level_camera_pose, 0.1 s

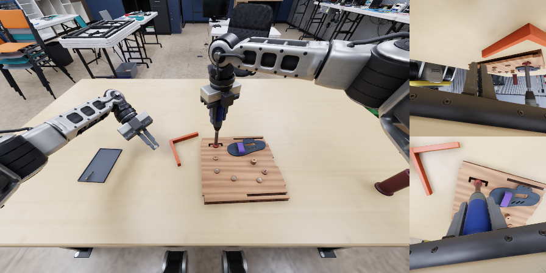R 45 320 385, -1 100 2, 86 0 50, 32. L -185 417 343, 63 64 -44, 68 -19 70, 4. Base. Head 0 47. Camera 1248, 0 73 68, 100 0 0
R511580346499600502586500550032 L454604336563564456568481570004 B500500500 E500500

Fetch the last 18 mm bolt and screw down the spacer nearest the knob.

R511581346499600502586500550021 L463603337570552451564485575000
